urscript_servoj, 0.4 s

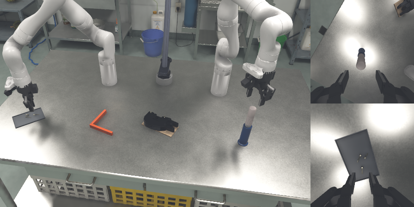R joints -22 40 27 101 -25 45 -6, 421 -632 72, 0 -1 -100, -92 -38 0, 32. L joints 31 22 65 98 -21 73 91, 445 432 273, 0 0 -100, -80 -60 0, 62. Camera 1390 157 978, -76 -12 -64, -15 99 0
servoj([-0.3821, 0.7043, 0.4789, 1.7613, -0.4325, 0.7818, -0.1060]) # right
rq_move(159) # right
servoj([0.5485, 0.3820, 1.1296, 1.7104, -0.3582, 1.2777, 1.5810]) # left
rq_move(69) # left

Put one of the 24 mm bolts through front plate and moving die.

servoj([-0.3988, 0.7351, 0.4598, 1.7637, -0.4478, 0.7478, -0.0834]) # right
rq_move(204) # right
